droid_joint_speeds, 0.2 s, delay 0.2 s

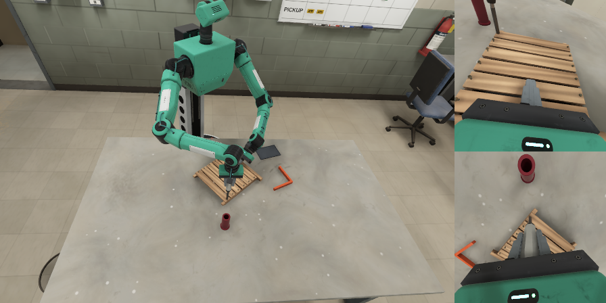R joints 67 43 -59 71 -111 98 -118, 704 -394 172, 0 0 -100, -65 -76 0, 27. L joints 48 4 -69 70 84 -44 131, 580 -217 42, 0 -83 -56, -100 0 0, 0. Torso joints 645. Base. Camera 1141 -926 1127, -46 51 -73, 69 72 8

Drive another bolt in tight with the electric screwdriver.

[0.00, 0.00, 0.00, 0.00, 0.00, 0.00, 0.00, 0.87, 0.00, 0.00, 0.00, 0.00, 0.00, 0.00, 0.00, 1.00, 0.000, 0.000, 0.000, 0.00]
